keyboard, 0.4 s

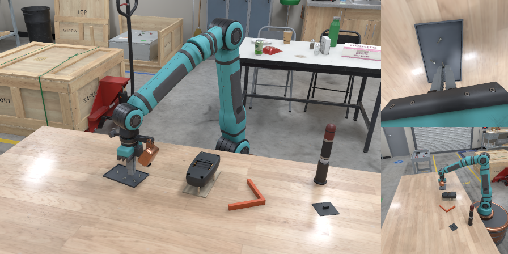R -213 758 1151, 0 100 0, 35 0 94, 6. Camera 787, 1 44 90, 100 -1 0

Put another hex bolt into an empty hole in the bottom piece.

> d26 r39 w3 k1 e12 l1 x6
